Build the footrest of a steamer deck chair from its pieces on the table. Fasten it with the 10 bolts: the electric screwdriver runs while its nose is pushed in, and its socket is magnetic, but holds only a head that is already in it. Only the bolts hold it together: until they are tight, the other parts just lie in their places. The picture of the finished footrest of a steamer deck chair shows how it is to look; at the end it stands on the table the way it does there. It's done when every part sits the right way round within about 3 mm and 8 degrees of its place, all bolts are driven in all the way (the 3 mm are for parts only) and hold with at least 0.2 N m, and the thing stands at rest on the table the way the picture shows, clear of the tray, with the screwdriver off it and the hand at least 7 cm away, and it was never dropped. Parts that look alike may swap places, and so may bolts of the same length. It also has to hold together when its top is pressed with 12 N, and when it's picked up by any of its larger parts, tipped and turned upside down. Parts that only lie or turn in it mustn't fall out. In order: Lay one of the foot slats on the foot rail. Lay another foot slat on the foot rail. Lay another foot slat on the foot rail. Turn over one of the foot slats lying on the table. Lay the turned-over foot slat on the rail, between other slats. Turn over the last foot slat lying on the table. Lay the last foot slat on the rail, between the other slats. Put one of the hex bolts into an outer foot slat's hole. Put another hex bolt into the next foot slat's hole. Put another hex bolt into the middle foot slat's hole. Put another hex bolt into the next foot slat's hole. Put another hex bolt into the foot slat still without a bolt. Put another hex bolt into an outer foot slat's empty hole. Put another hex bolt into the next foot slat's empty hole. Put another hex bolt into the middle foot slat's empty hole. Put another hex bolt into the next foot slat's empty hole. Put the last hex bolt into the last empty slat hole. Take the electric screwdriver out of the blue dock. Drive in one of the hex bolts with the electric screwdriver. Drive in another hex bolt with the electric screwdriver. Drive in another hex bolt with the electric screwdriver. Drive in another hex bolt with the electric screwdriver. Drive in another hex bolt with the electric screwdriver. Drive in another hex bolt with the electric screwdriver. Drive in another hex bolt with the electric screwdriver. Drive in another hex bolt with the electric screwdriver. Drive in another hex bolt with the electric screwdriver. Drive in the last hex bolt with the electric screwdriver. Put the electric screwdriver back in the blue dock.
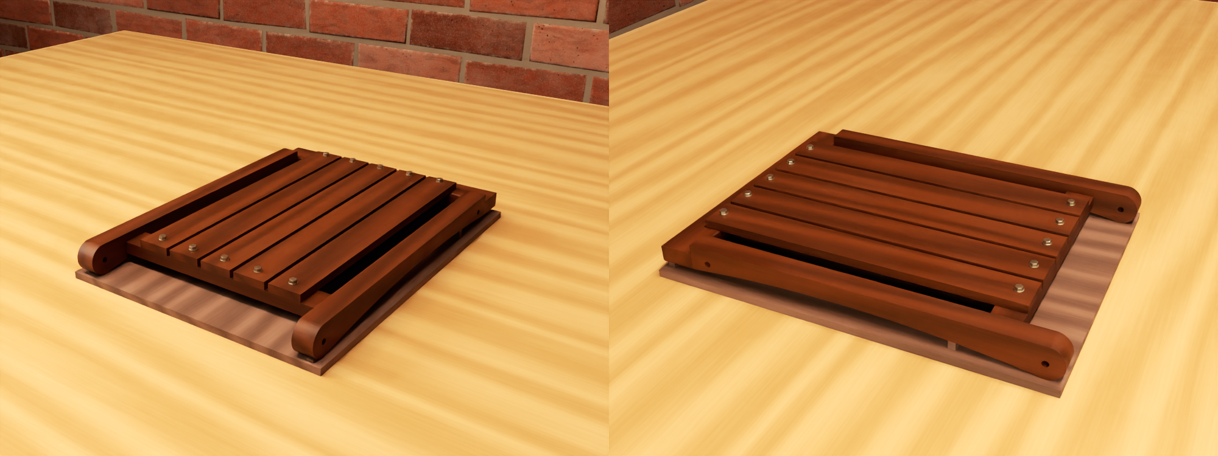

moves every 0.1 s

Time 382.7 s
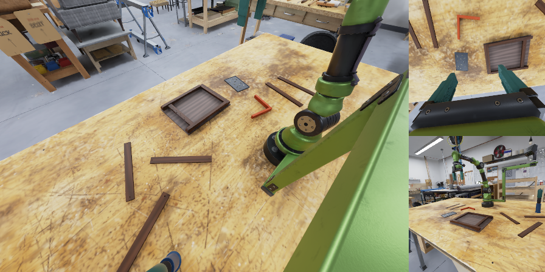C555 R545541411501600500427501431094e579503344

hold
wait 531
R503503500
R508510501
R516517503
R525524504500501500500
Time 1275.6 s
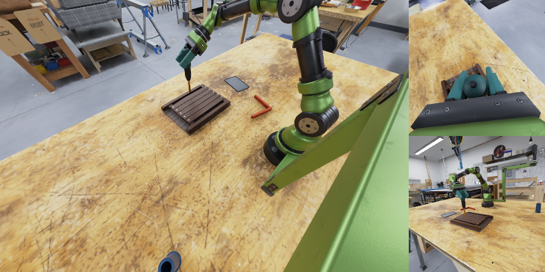C555 R476576404431564468459501591041e560518364

R538500536500501499500
R534500532
R529501528500501500500
R523504523
R518507518
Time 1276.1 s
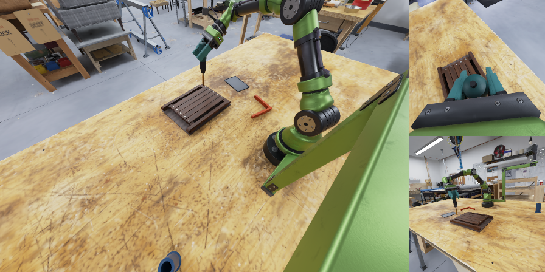C555 R495577422430564469460501592041e566522371

R510510511
R505510505
R501507501
hold
hold
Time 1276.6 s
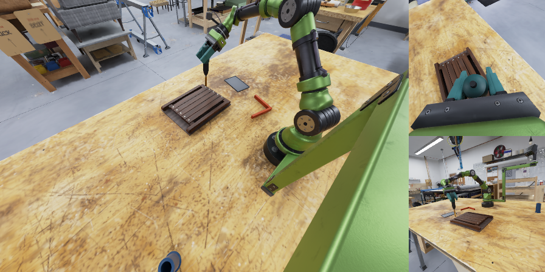C555 R498581425430564469460501592041e567524374

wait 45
R500500500
R499501500
R499502501
R500502501
R501503500
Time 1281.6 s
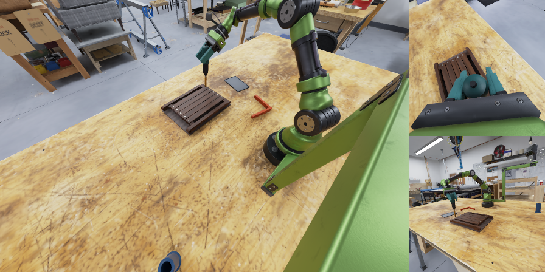C555 R497582425430564469460501592041e566524374

R501505500
R501506500
R500506500
hold
hold
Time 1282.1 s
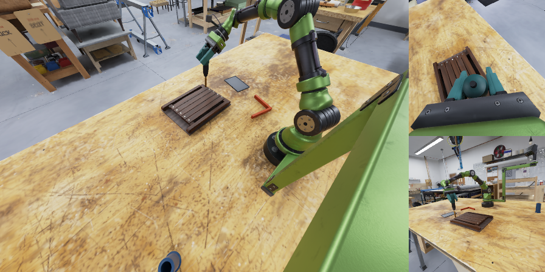C555 R497583425430564469460501592041e566524375

hold
hold
hold
hold
hold
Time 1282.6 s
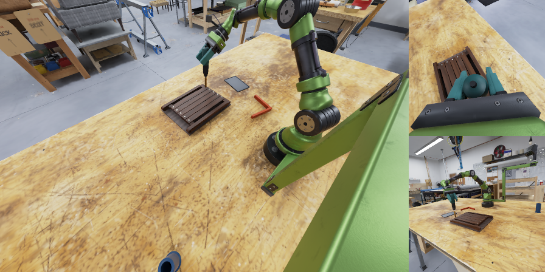C555 R497583425430564469460501592041e566524375

hold
hold
R500504500
hold
hold
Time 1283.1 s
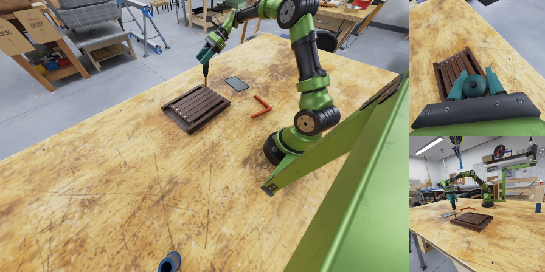C555 R497583425430564469460501592041e566524375

R500504500
hold
R500504499
R501504499
hold
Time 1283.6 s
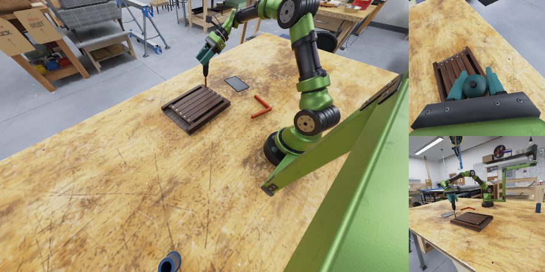C555 R497584425430565469460501592041e566524374

R500504500
hold
hold
hold
hold
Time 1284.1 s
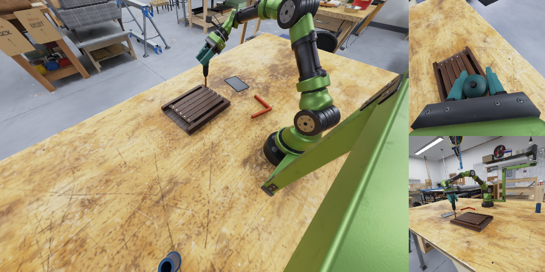C555 R497584425430565469460501592041e566524375

R500504500
hold
hold
hold
R500504500
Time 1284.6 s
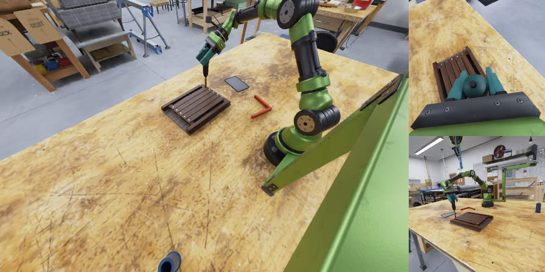C555 R497584425430565469460501592041e566525375

hold
hold
hold
R500504499
hold
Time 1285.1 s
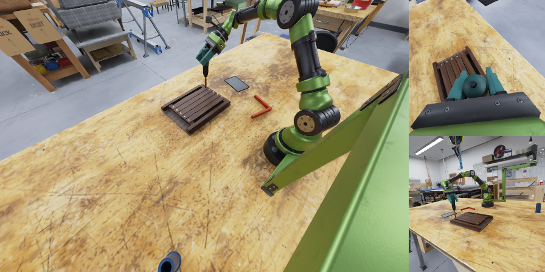C555 R497584425430565469460501592041e566525375

hold
R501504500
hold
hold
hold
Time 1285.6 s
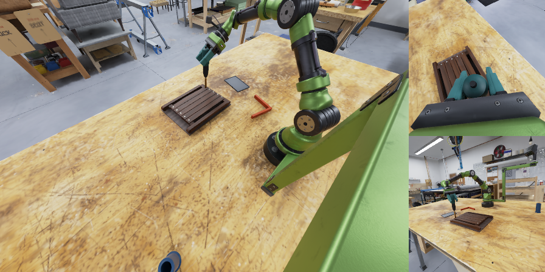C555 R497584425430564469460501592041e566525375

R500505500
hold
hold
hold
R500504500
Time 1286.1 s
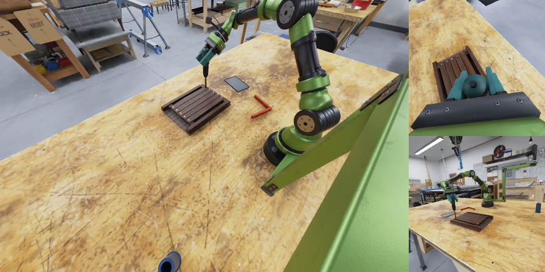C555 R497584425430564468460501591041e566525375

hold
hold
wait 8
R501501499500498500500
R501498498500496500500
R501496499
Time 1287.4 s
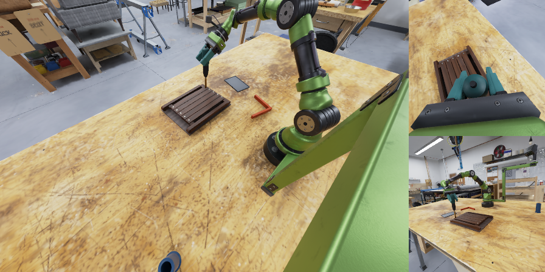C555 R498584425431565467457501590041e566525375

R500493500
R500490500
R501489499
R503493497
R506495494500501500500
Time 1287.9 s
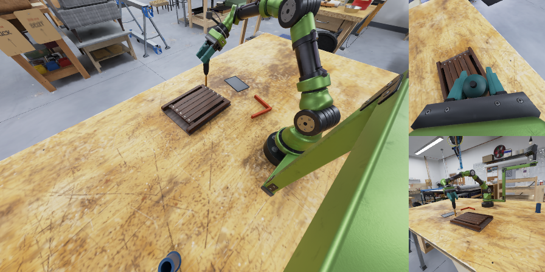C555 R498580424431564466457501590041e567524374

R509497491500502500500
R511498490501503500500
R510500491
R508501493
R505502496
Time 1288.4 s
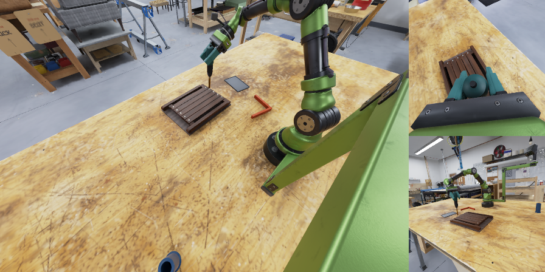C555 R503580419430565469460500592041e570518369

R502502498
hold
hold
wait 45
R500500499
R500502498
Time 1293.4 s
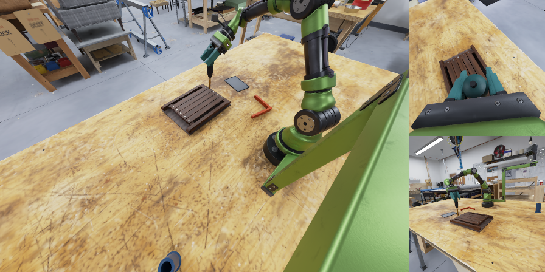C555 R503581419430565469460500592041e570518369

R500502499
R501502500
R501503501
R501505500
R500507500
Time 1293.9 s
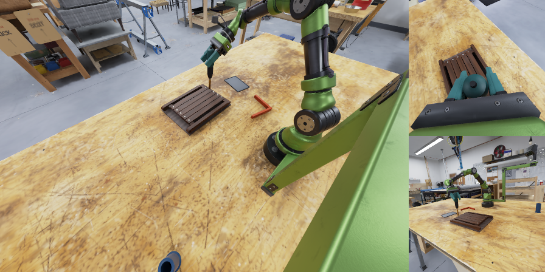C555 R503582419430564469460500592041e570518369

R500507500
R500507500499500500500
hold
hold
hold
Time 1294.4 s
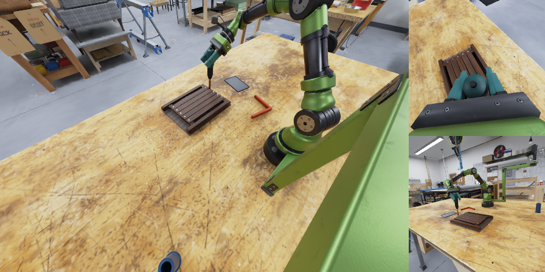C555 R503583419430564469460500592041e570518369

hold
hold
hold
hold
hold
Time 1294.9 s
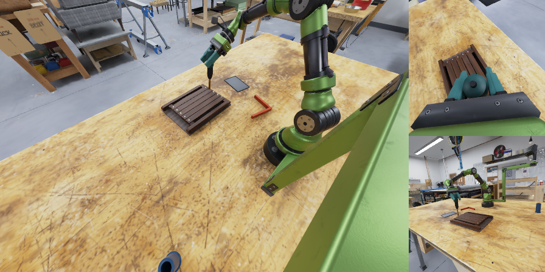C555 R503583419430564469460500592041e570518369

hold
hold
hold
R500506500
hold
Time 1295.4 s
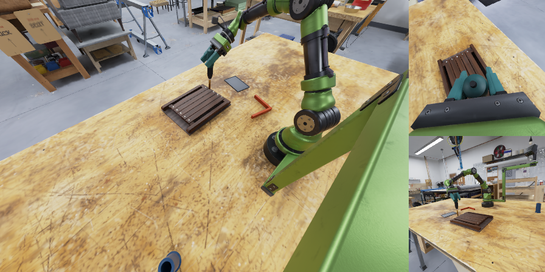C555 R503583419430565470460500592041e570518369

hold
R499506498
hold
R500507499
hold
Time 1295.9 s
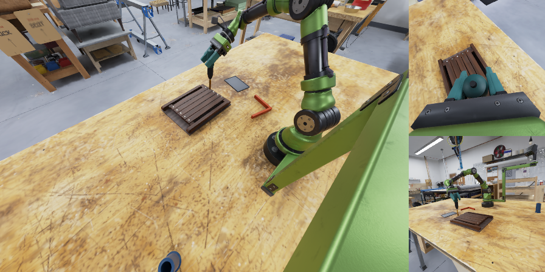C555 R503583419430565469460501592041e570518369

hold
hold
hold
hold
R499507499
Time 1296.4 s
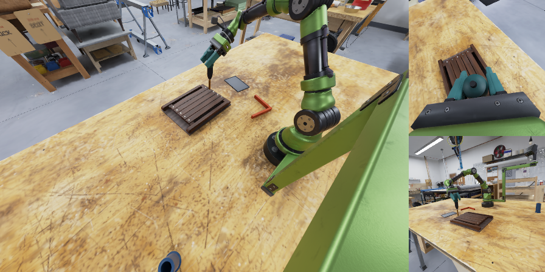C555 R503583419430565469460500592041e570518369

hold
R500506500
hold
R500506499
hold
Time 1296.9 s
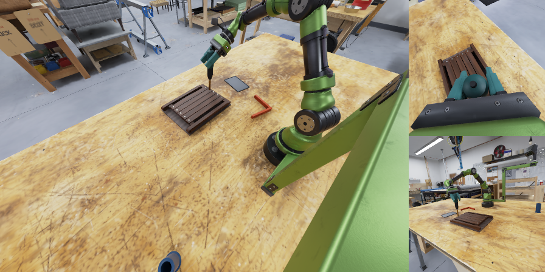C555 R503584419430564469460501592041e570519370

hold
hold
hold
hold
hold
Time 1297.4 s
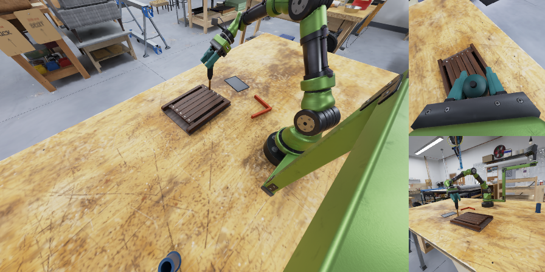C555 R503584419430564469460500592041e570519369

hold
R500505499
hold
hold
R500505500
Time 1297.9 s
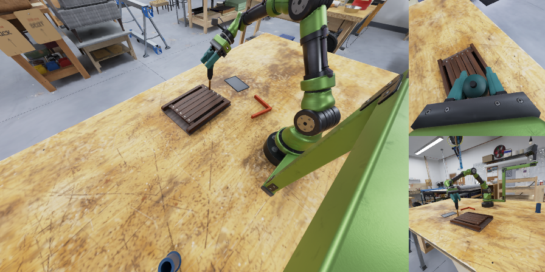C555 R503584419430564469460500592041e570519369

R500506499
hold
hold
hold
hold
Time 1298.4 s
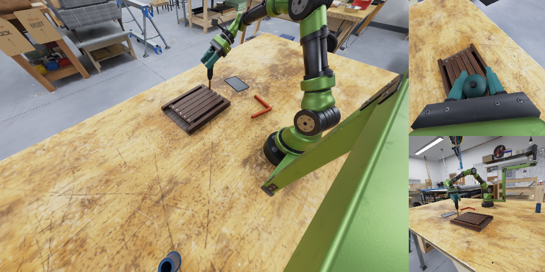C555 R503584419430564469460500592041e570519370

hold
hold
hold
hold
hold
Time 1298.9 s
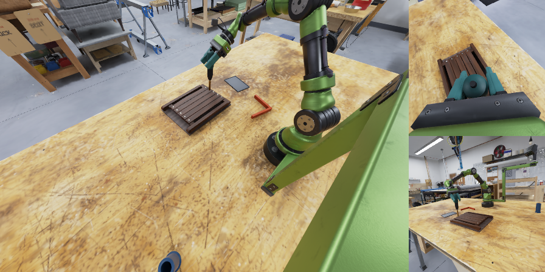C555 R503584419430564469460500592041e570519370

hold
hold
hold
hold
hold
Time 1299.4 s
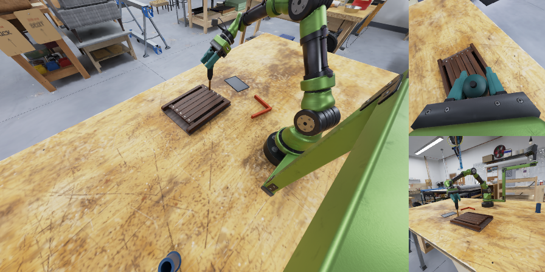C555 R503585419430564469460500592041e570519370

hold
hold
hold
hold
hold
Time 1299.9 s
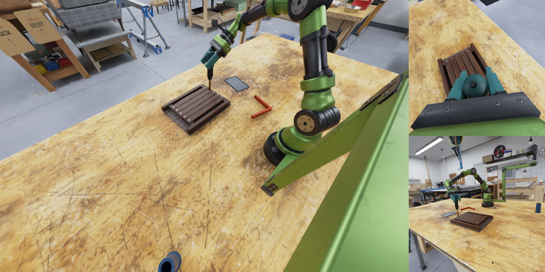C555 R503585419430564469460500592041e570519370

hold
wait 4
R500503499
R500500499500498500500
R500496498500496500500
R500495499
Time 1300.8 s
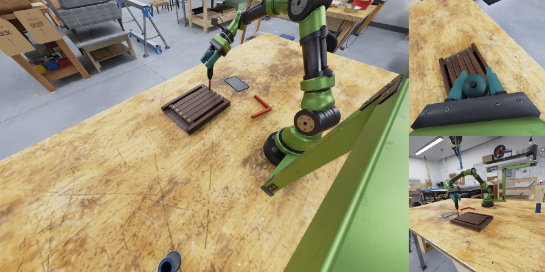C555 R503584419431565467457500590041e570519370

R500493499
R499489500
R500490499
R504493497500501500500
R507495494
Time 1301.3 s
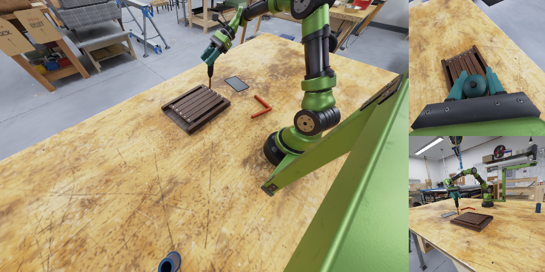C555 R504580418431564467457500590041e570518369

R510498492500502500500
R511499490500503500500
R510501492
R507501494
R504502497
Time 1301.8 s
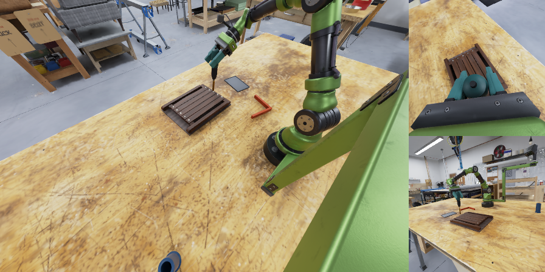C555 R508580413430564469460500592041e573514364

R502502499
hold
hold
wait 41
R500500499
R501501499
